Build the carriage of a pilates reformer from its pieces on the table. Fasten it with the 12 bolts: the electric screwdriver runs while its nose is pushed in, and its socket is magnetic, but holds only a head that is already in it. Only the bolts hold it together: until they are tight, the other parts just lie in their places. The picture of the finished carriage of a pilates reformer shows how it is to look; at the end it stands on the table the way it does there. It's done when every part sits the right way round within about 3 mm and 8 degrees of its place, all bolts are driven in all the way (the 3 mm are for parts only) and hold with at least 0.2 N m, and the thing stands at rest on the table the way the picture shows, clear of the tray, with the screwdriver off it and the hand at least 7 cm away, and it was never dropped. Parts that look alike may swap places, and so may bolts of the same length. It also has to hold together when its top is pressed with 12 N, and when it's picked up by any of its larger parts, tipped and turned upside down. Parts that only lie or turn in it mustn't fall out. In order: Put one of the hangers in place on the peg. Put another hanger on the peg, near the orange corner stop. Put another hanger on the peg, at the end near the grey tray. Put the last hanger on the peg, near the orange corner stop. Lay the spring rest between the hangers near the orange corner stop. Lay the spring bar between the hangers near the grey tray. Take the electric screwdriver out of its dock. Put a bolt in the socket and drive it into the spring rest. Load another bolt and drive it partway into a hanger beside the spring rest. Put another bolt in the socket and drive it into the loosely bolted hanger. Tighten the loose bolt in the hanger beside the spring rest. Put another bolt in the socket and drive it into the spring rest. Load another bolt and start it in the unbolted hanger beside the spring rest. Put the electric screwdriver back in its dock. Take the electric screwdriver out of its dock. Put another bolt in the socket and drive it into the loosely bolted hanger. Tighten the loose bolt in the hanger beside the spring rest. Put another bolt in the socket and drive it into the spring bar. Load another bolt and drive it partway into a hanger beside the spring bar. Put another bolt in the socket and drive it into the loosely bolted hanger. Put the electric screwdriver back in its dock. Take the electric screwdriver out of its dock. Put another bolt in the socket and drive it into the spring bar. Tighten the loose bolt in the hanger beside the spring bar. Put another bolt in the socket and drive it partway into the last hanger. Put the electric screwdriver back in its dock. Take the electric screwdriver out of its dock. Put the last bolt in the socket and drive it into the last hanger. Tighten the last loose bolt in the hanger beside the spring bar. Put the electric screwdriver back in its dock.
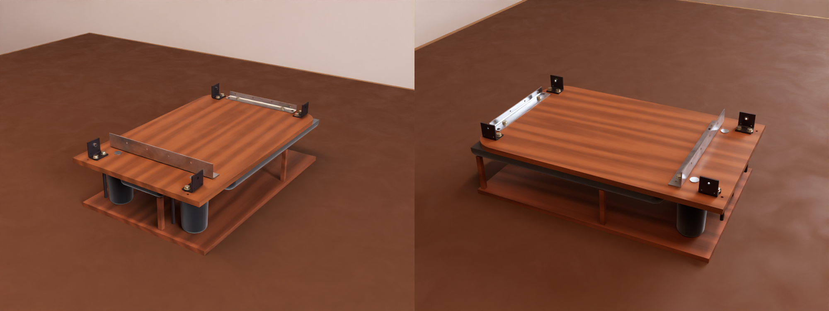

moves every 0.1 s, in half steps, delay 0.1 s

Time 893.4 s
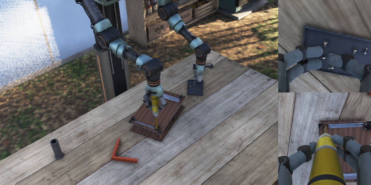C539 R498759536501600499413502550023t500480645i512519646m488522646e445695597 L564808647492599506500506400006t500512629i512489631m488489631e523708693

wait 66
R497498501
R497500501
R497502501
R499506502
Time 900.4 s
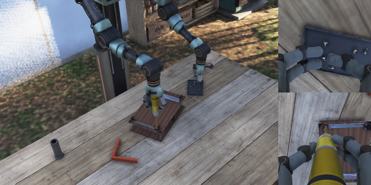C539 R498759536501600499413502550023t500480645i512519646m488522646e445694597 L564808647492599506500506400006t500512629i512489631m488489631e523708693

R499508502
R497508501
R497506503
hold
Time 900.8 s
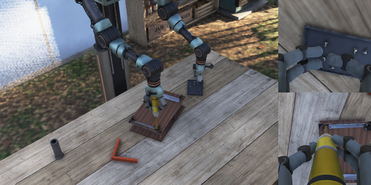C539 R498760536501600499413502550023t500480645i512519646m488522646e445694597 L564808647492599506500506400006t500512629i512489631m488489631e523708693

hold
hold
R497506503
hold
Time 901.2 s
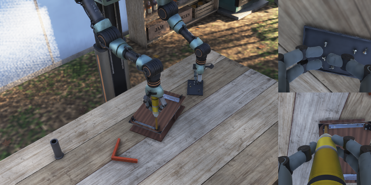C539 R498760536501600499413502550023t500480645i512519646m488522646e445694597 L564808647492599506500506400006t500512629i512489631m488489631e523708693

hold
hold
hold
hold
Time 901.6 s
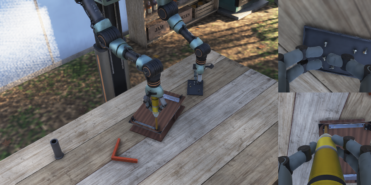C539 R498760536501600499413502549023t500480645i512519646m488522646e445694597 L564808647492599506500506400006t500512629i512489631m488489631e523708693

hold
R497500503
R497494503
hold
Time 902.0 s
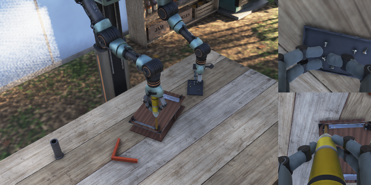C539 R498760536501600499413502550023t500480645i512519646m488522646e445694597 L564808647492599506500506400006t500512629i512489631m488489631e523708693

hold
hold
hold
hold
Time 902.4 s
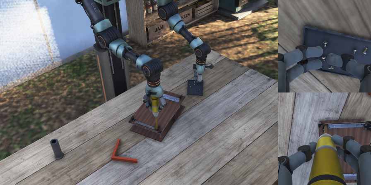C539 R498760536501600499413502550023t500480645i512519646m488522646e445695597 L564808647492599506500506400006t500512629i512489631m488489631e523708693

hold
hold
hold
hold
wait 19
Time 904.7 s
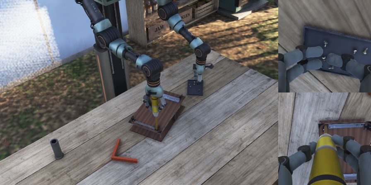C539 R498760536501600499413502550023t500480645i512519646m488522646e445695597 L564808647492599506500506400006t500512629i512489631m488489631e523708693

hold
hold
hold
hold
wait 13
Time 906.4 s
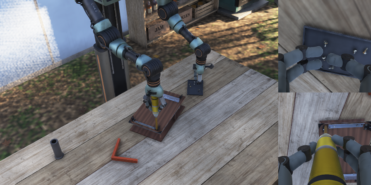C539 R498760536501600499413502550023t500480645i512519646m488522646e445695597 L564808647492599506500506400006t500512629i512489631m488489631e523708693

hold
hold
hold
hold
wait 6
